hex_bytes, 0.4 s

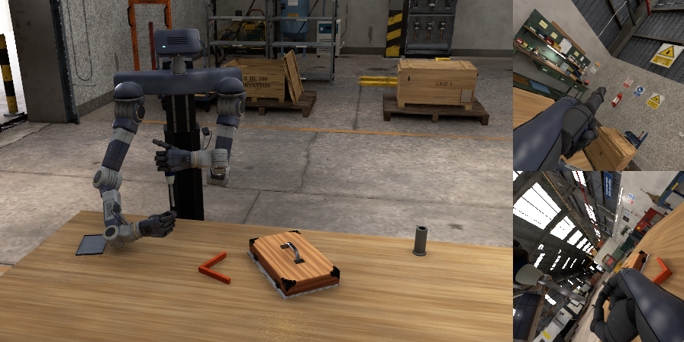R -302 811 1725, 76 -19 62, 59 -20 -78, 0, tips 17 40 106, 19 52 108, 7 45 63, -10 43 56, -22 42 51. L -379 616 1792, -92 11 37, 39 28 88, 0, tips 64 -96 80, 22 -33 68, 5 -33 71, -11 -32 70, -29 -45 76. Base. Camera 946, 0 35 93, 100 1 0

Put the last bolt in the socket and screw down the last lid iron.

7F77FD7FD7DF81388FFFF8008008008008008008008008008008008008008008007FE7A67CA80F862793FFF800800800800800800800800800800800800800800800800800800
